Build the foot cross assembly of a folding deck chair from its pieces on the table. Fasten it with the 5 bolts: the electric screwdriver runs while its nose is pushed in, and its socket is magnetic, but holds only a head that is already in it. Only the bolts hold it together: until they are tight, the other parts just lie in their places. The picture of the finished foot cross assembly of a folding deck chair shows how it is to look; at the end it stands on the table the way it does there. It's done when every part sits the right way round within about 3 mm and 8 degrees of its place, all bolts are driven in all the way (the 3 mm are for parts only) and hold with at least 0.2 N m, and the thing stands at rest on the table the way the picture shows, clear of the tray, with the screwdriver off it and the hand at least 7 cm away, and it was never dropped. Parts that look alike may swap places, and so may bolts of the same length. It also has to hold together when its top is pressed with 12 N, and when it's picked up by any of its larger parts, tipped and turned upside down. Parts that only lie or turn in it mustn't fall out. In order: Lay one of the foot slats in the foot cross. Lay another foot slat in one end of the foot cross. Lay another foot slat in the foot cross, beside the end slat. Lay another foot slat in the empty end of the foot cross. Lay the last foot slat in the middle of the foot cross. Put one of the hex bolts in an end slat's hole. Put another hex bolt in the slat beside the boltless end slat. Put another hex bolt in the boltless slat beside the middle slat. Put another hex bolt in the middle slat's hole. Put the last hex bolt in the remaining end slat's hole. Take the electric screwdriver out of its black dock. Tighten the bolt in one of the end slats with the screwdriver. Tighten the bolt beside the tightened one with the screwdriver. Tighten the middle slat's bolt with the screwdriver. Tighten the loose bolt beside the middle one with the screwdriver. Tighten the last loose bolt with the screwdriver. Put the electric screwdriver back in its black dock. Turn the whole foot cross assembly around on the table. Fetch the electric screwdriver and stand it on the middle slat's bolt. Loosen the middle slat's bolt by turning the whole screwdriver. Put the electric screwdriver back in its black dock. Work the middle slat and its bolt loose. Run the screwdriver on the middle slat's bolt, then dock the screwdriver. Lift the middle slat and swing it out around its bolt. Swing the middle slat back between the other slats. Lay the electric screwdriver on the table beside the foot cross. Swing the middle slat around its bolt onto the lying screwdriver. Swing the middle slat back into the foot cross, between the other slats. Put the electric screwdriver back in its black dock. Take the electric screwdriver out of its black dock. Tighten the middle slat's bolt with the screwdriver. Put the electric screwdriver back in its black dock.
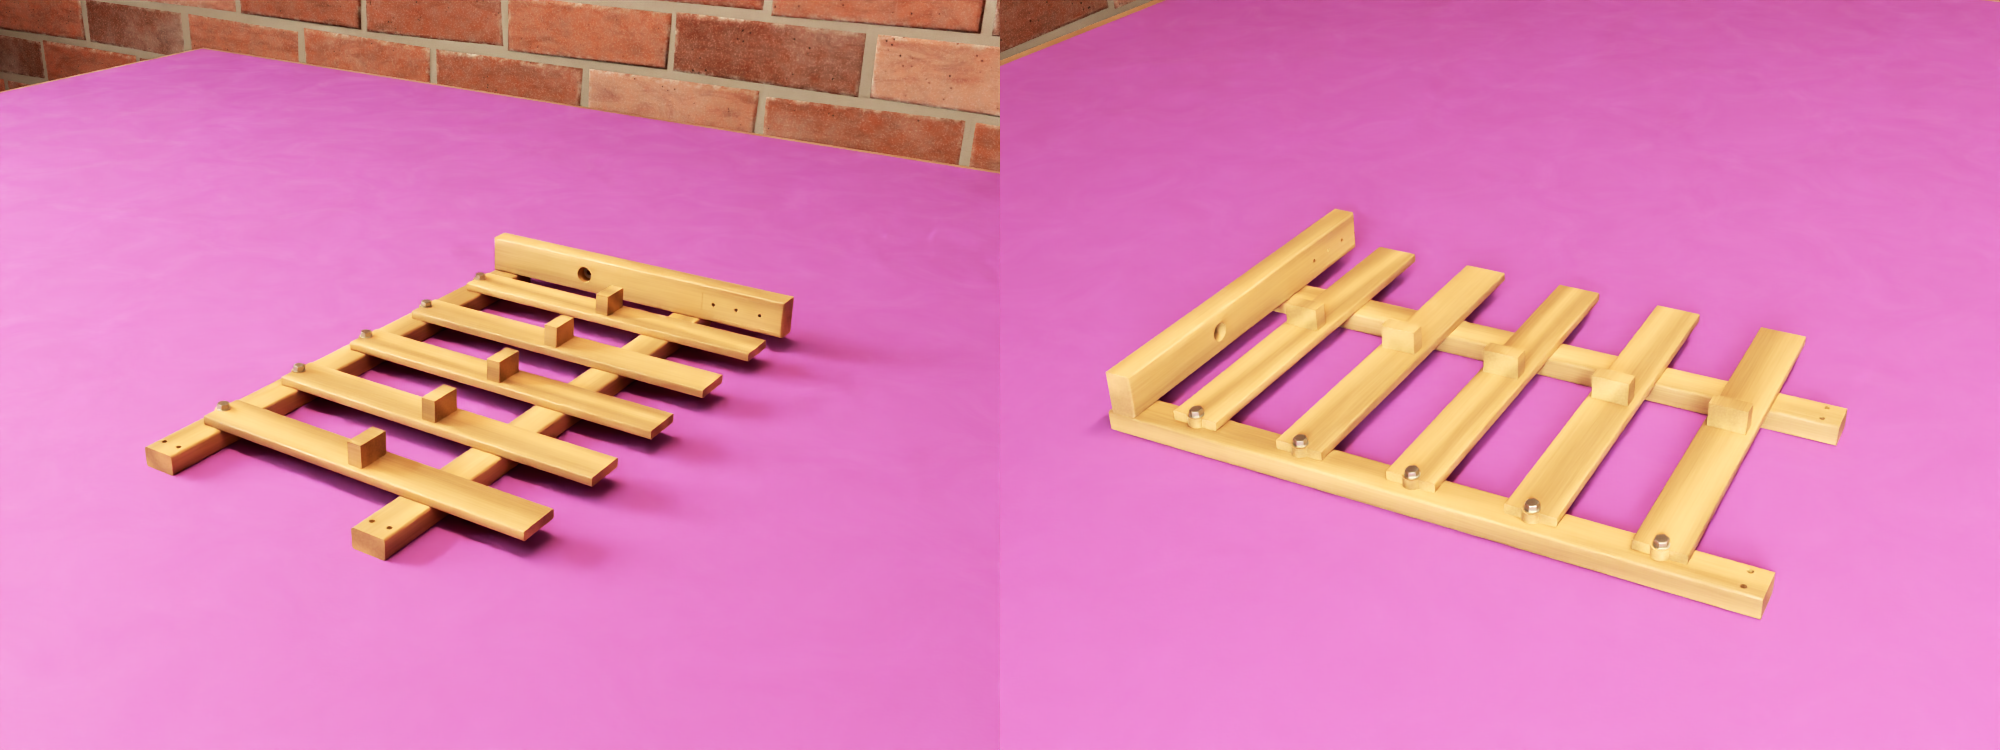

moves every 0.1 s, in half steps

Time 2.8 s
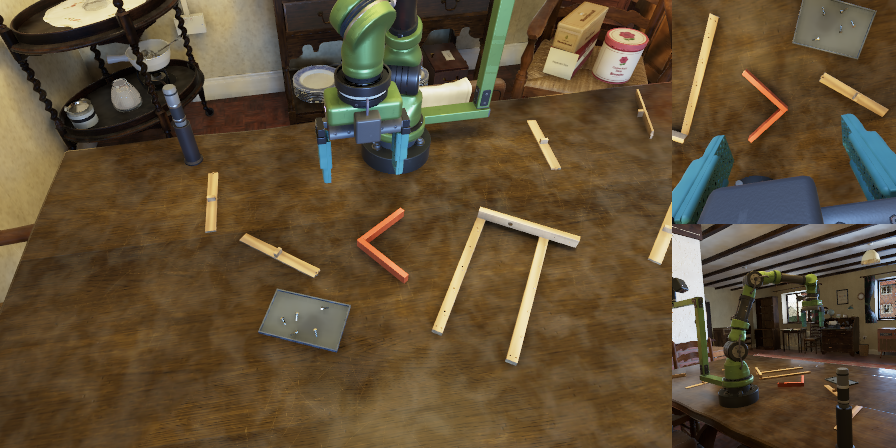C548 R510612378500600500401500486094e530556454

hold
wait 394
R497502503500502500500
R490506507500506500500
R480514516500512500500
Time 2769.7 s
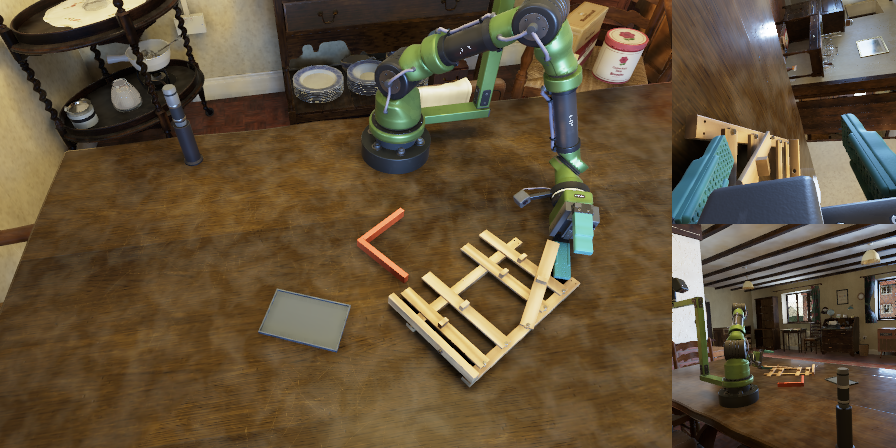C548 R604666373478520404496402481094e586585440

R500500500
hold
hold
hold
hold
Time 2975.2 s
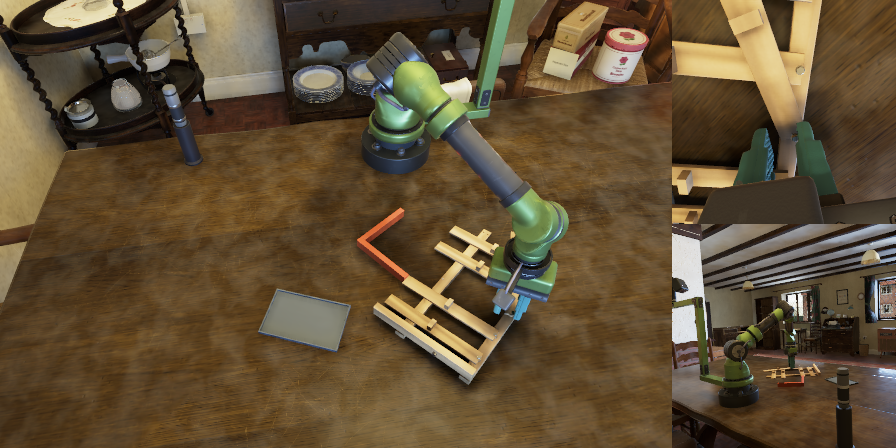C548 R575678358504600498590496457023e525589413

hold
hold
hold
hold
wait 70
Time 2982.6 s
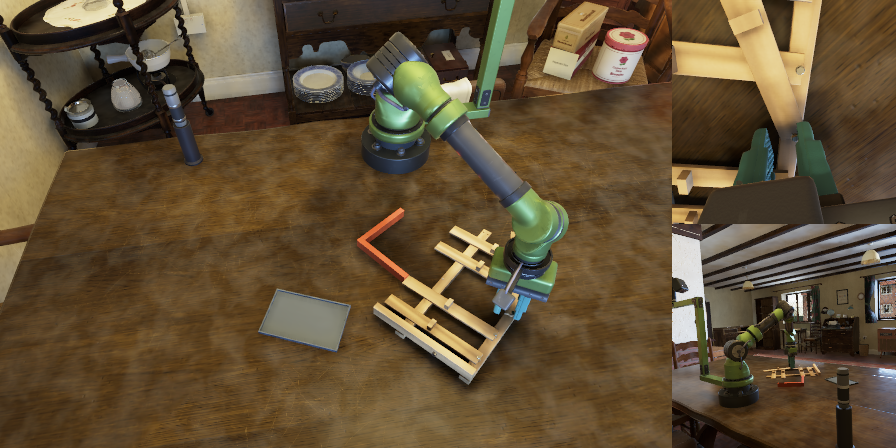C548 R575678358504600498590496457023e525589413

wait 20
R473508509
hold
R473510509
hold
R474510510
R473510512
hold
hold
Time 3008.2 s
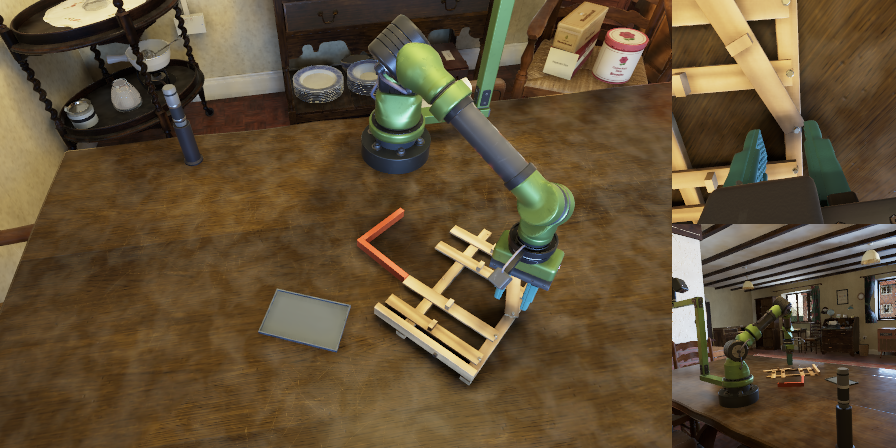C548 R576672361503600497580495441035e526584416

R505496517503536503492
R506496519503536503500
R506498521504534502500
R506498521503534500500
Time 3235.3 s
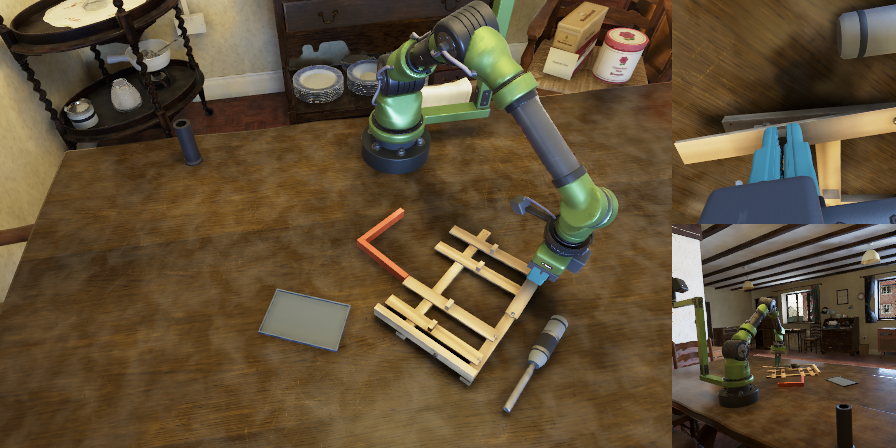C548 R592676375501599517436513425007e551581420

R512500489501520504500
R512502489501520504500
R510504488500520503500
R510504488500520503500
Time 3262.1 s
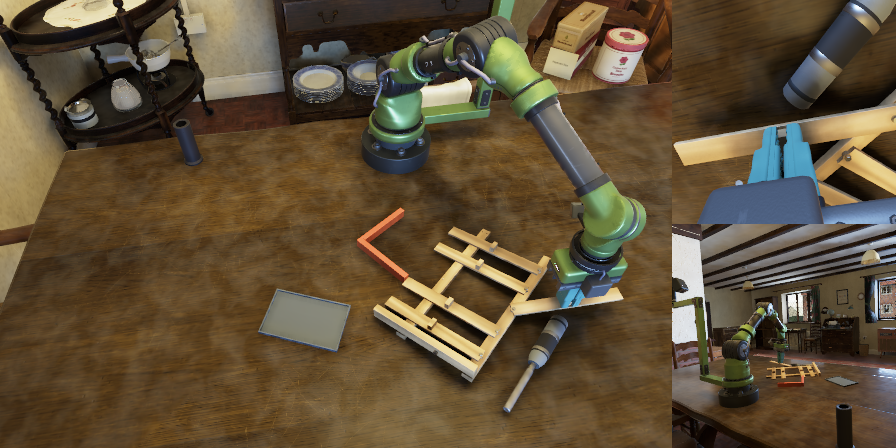C548 R600673360507600505401508490007e559586418

R501500483500520500500
R499500484499520501500
R499500484499520501500
R498500483500520500500
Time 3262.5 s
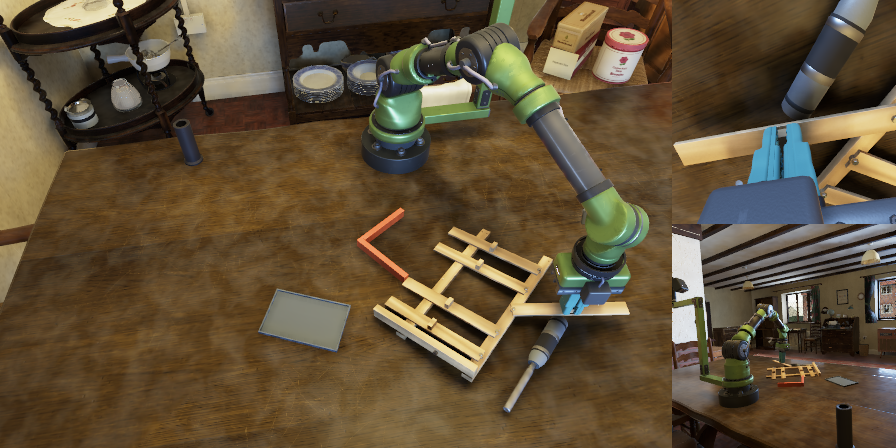C548 R600674356508600504401507508007e560588417

R496498484500520500500
R496498484499520501500
R498500486499520501500
R496500484499520501500
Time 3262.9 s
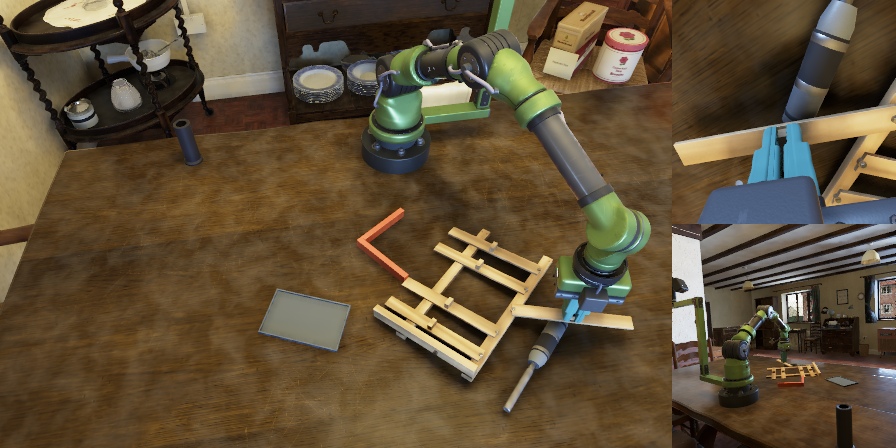C548 R599673352508600502403507523007e561590416

R496500484500520500500
R496500484500520500500
R495500486499520501500
R493498487499518501500
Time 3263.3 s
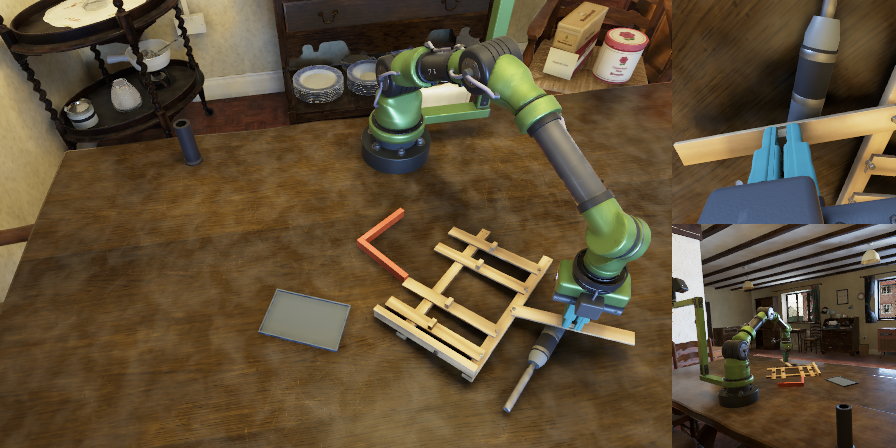C548 R598674349508600500408507538007e561592415

R492498486497518500500
R492500486497520500500
R492500486499520501500
R491500487499520501500
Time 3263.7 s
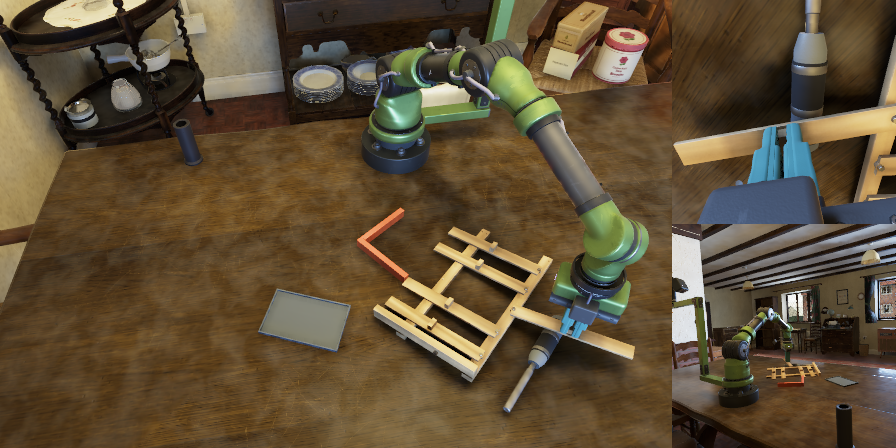C548 R596674346508600498414508551007e562593415

R491500487499520501500
R492500488499518501500
R493500490499516501500
R495500491500512500500
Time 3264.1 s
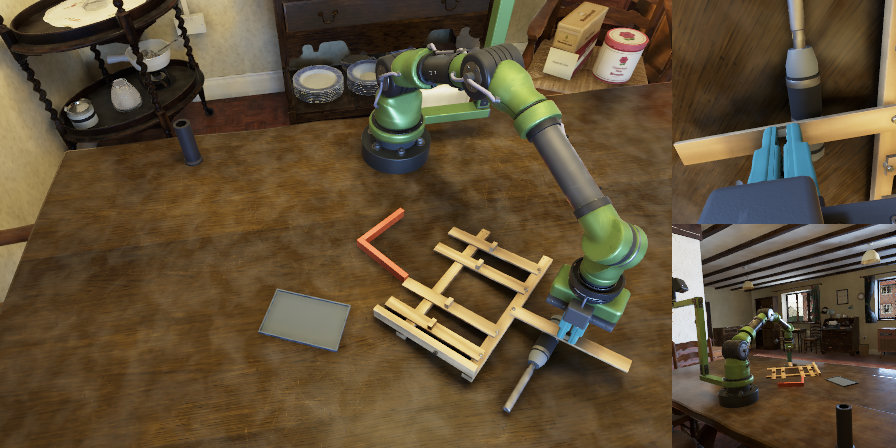C548 R595674343506600496422507563007e562594415

R497500494500508500500
hold
hold
hold
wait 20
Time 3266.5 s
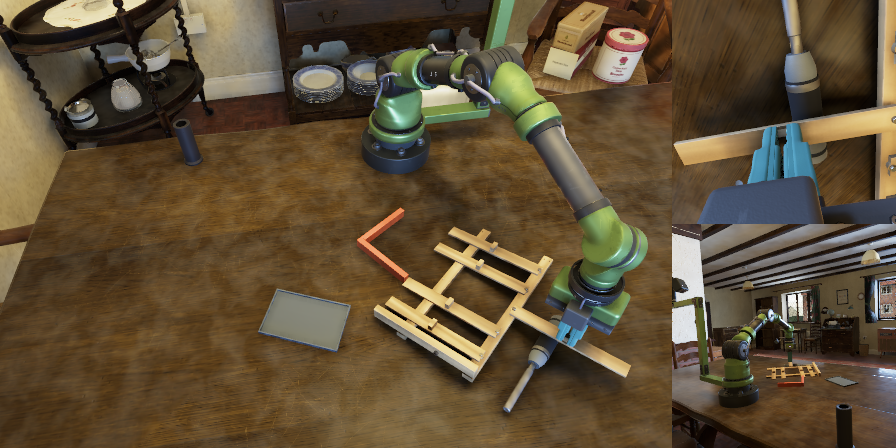C548 R594674343506600496425507565007e562594414

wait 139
R501500499
hold
hold
R501502501
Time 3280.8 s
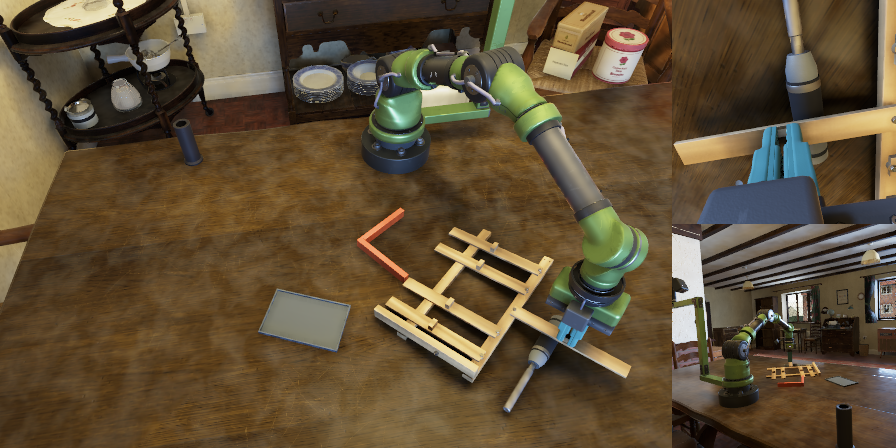C548 R594674343506600496425507565007e562595414

hold
R500502500
R500502500
R500502500
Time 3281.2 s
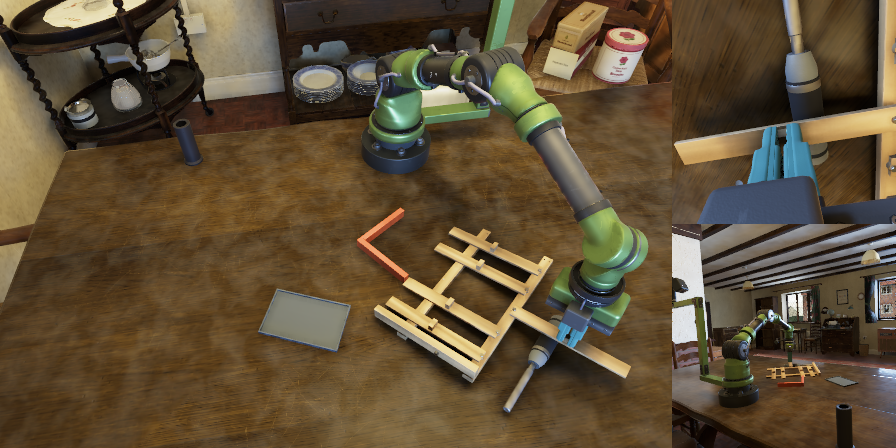C548 R594674343506600496424507565007e562595414

hold
hold
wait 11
R500500500499498499507
hold
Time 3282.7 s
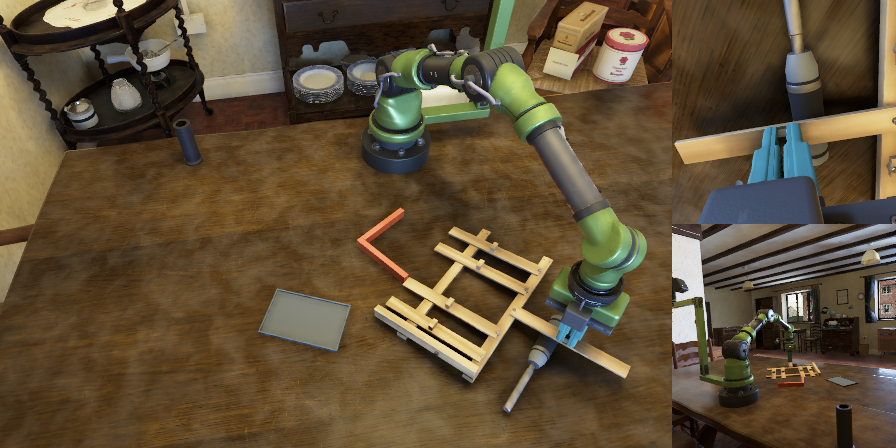C548 R595674343506600495424508565007e562594414

R500500500500500500514
R500500500500500500503
R500500500500500500509
hold
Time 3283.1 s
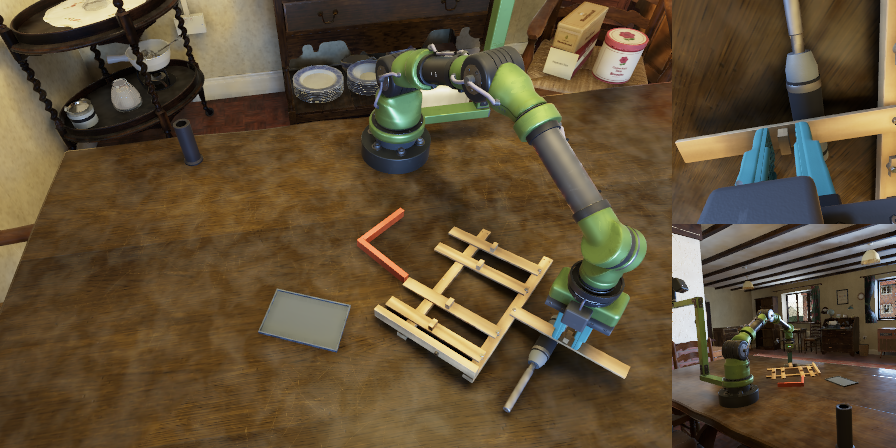C548 R594674343506600495424508565015e562594414

hold
hold
R500500500500500500508
hold
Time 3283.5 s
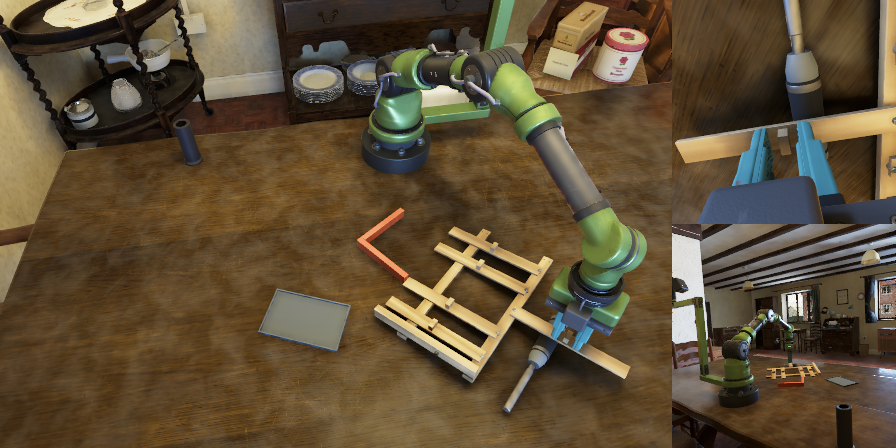C548 R594674343506600495424508565024e562594414

R500498500
R500496500
hold
R500496500
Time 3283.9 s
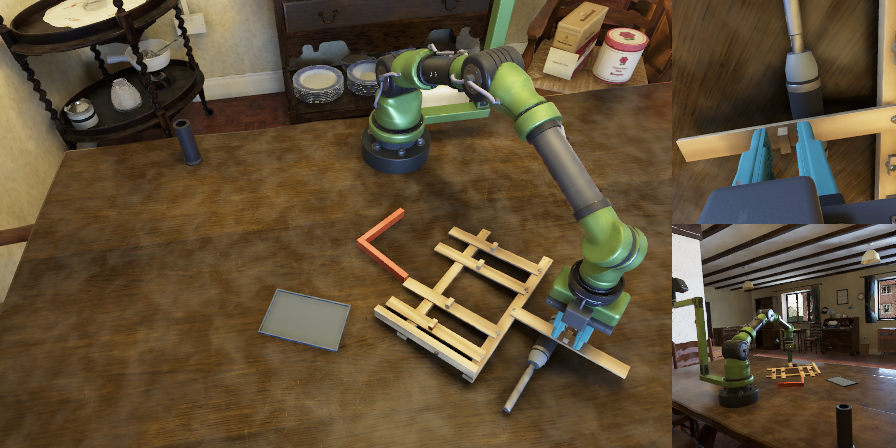C548 R594674343506600495424508565024e562594414

hold
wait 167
R500498500
R500494500
R500488500
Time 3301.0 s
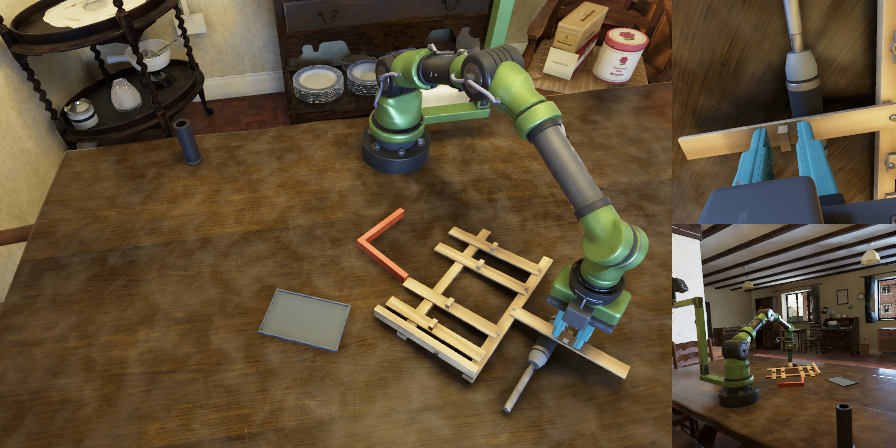C548 R594673343506600495424508565024e562594414

R497480500
R491476503
R477484511501500501500
R460496518504500504476
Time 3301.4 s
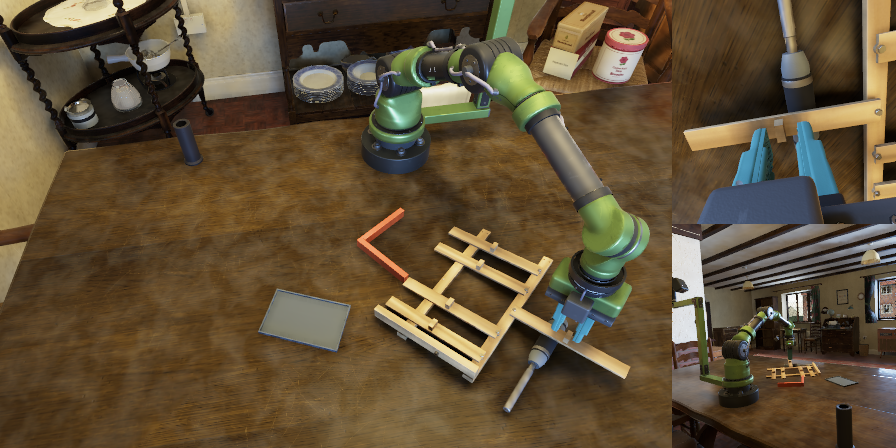C548 R592669344506600496424507565024e561591416

R442504526504500504500
R431510532504500504500
R434512529505500506500
R445514524
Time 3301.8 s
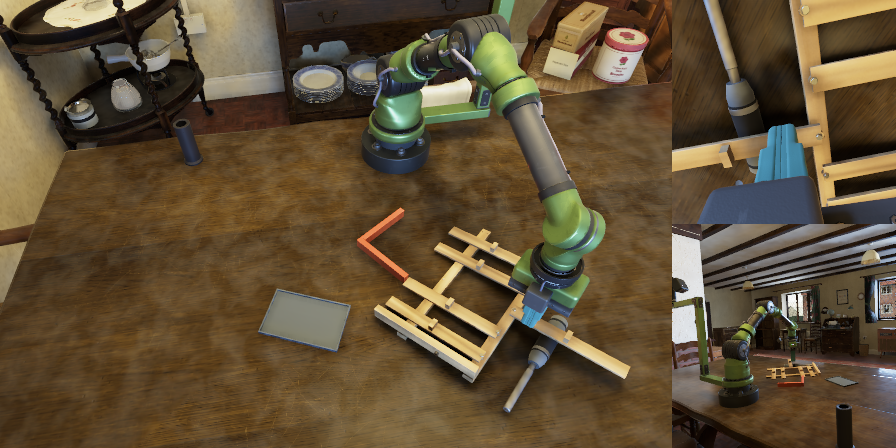C548 R578671350502600499424502565000e555583419

R463518516501500504500
R480520508
R491516503
R497512503501500501500
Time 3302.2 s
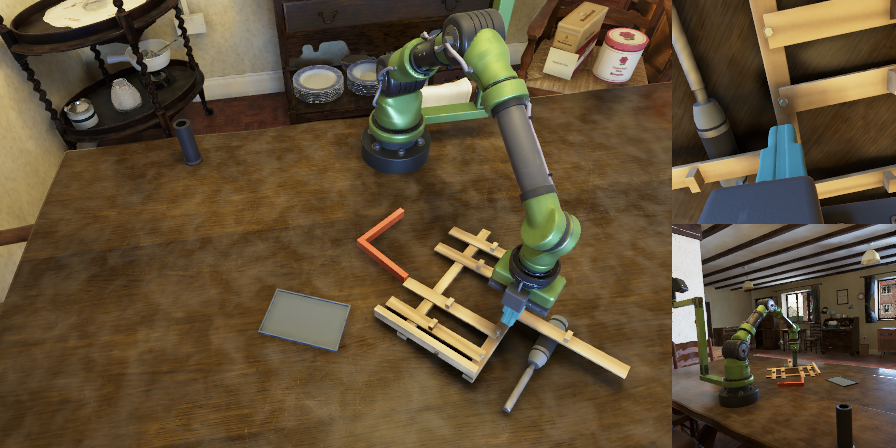C548 R573674352500600499424501565000e554582419

hold
hold
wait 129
R500502500
R499504499
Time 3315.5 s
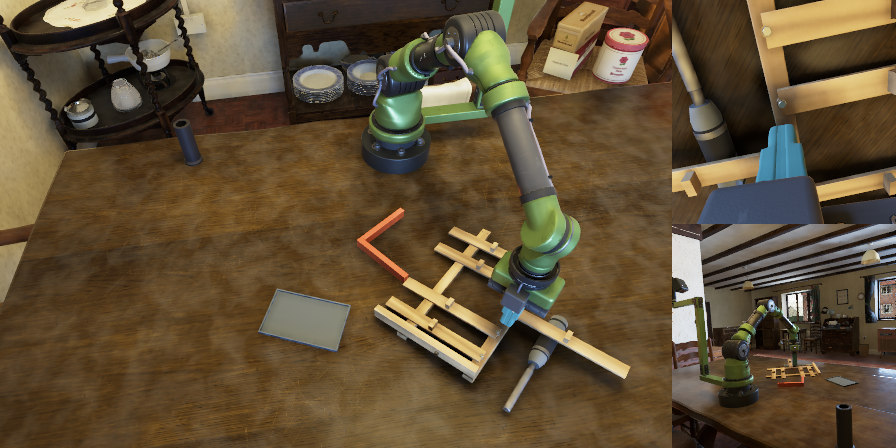C548 R573675352500600500424500565000e554582419

R499506499
R500506497
R500506497
R500508500
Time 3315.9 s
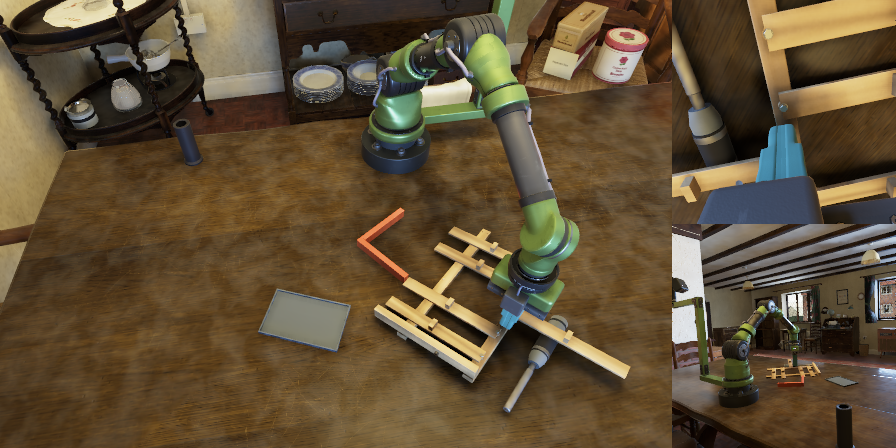C548 R573676352500600500424500565000e554583419

R499510501
R500510500
R500508500
R500508500
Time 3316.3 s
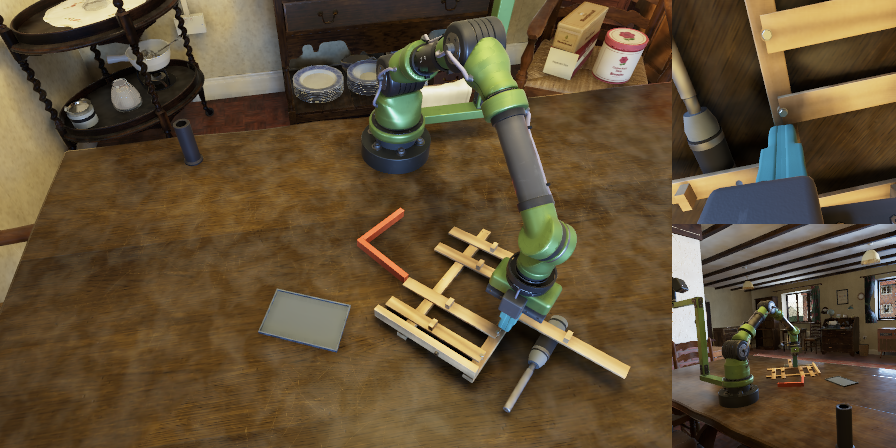C548 R573678352500600500424500565000e554584418

R500508500
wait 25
R499506501
hold
hold
hold
hold
hold
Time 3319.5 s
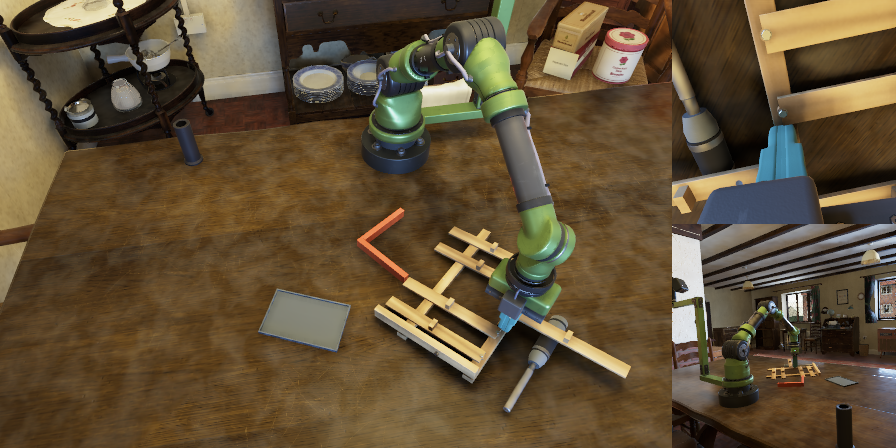C548 R573679352500600500424500565000e554584418

hold
hold
hold
hold
hold
hold
hold
hold
hold
hold
hold
hold
hold
hold
hold
hold
hold
hold
hold
hold
hold
hold
hold
hold
hold
hold
hold
hold
hold
hold
hold
hold
hold
hold
hold
hold
hold
hold
hold
hold
hold
hold
hold
hold
hold
hold
hold
hold
hold
hold
hold
hold
hold
hold
hold
hold
hold
hold
hold
hold
hold
hold
hold
hold
hold
hold
hold
hold
hold
hold
hold
hold
hold
hold
hold
hold
hold
hold
hold
hold
hold
hold
hold
hold
hold
hold
hold
hold
hold
R500508500
hold
R500510500
hold
hold
R499512501
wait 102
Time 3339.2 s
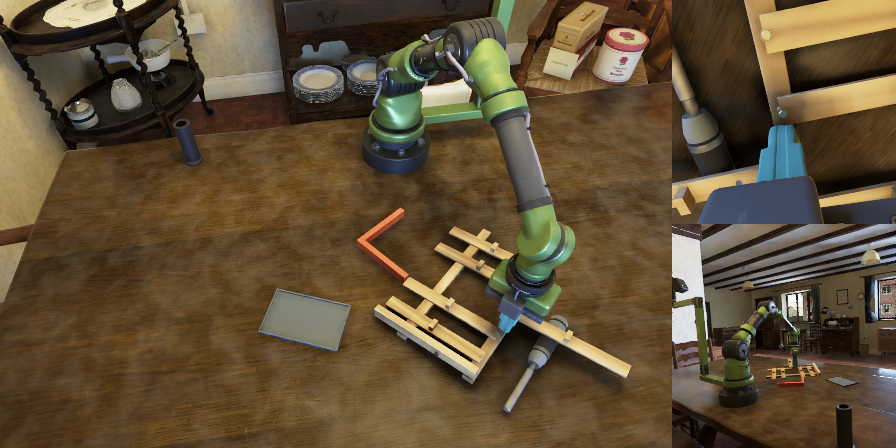C548 R573679352500600500424500565000e554584418

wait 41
R499512501
hold
R499514501
hold
R499516501
hold
R500518500
hold
R499516501
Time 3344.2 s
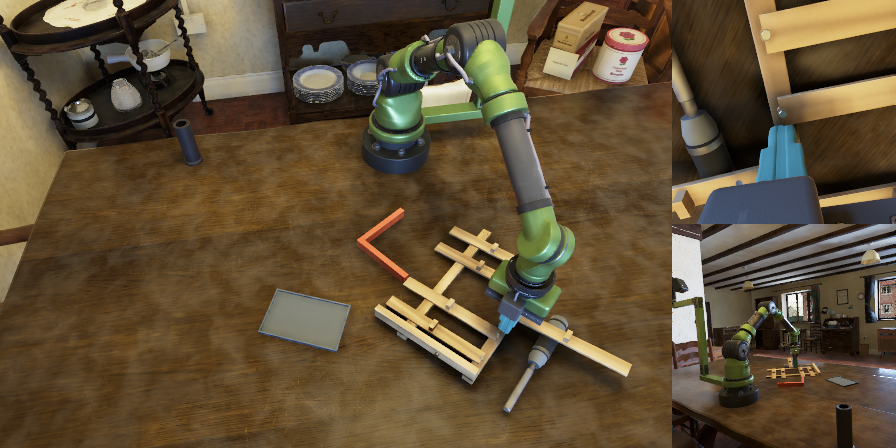C548 R573680352500600500424500565000e554585418

hold
hold
hold
hold
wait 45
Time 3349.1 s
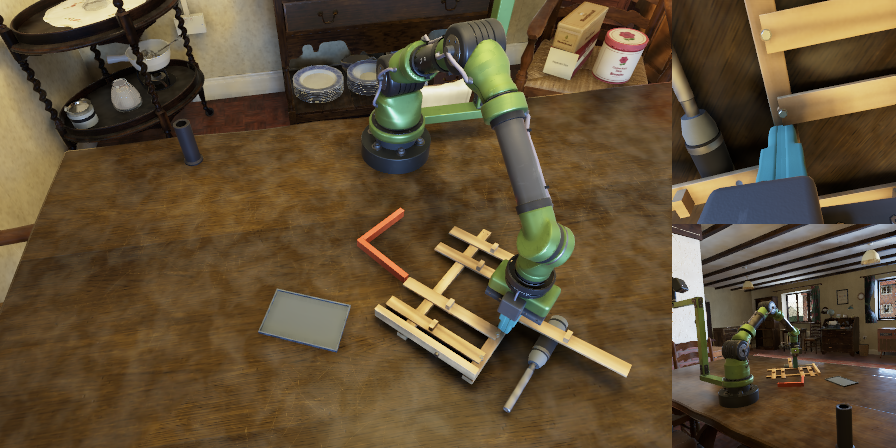C548 R573680352500600500424500565000e554585418

hold
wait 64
R499518501
hold
hold
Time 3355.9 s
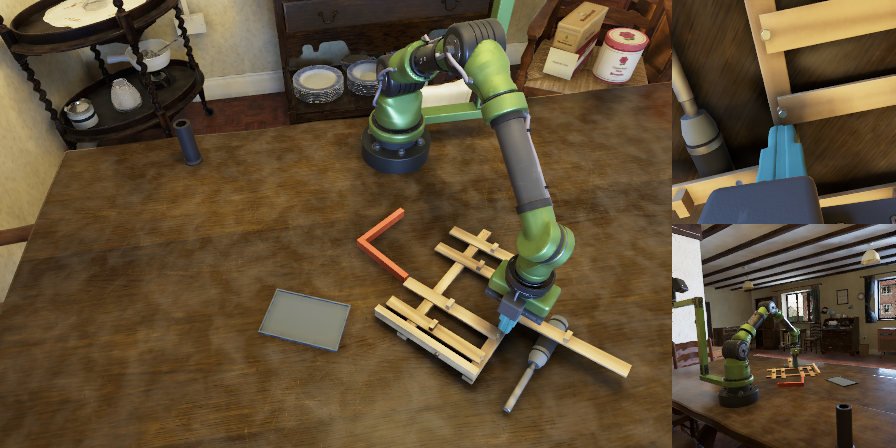C548 R573680352500600500424500565000e554585418

R499520501
hold
hold
hold
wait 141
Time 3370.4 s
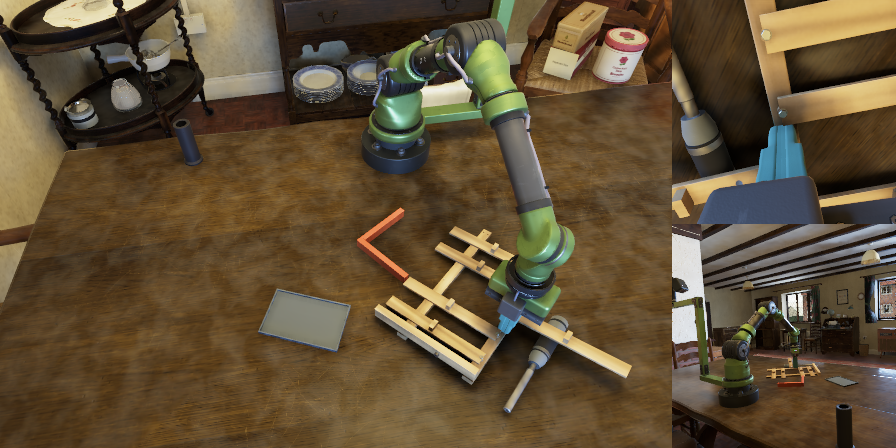C548 R573680352501600500424501565000e554585418

R497522503
hold
hold
R497524503
R497526503
hold
R497526503
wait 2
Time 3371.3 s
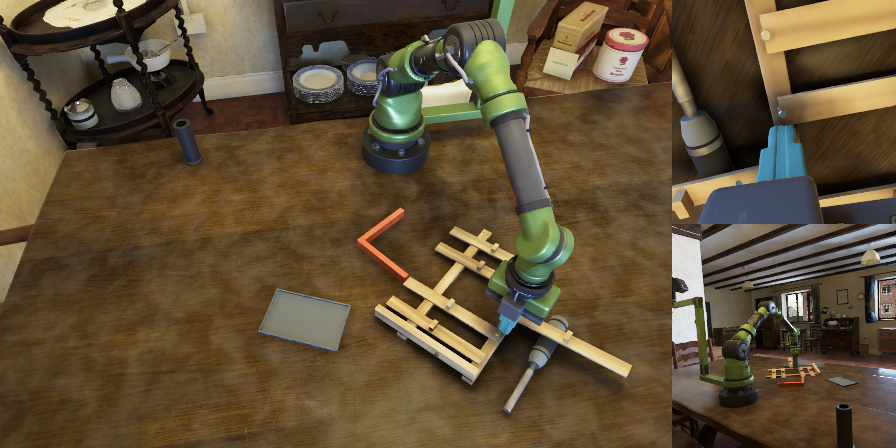C548 R573680352501600499424501565000e554585417

R498526504
hold
hold
hold
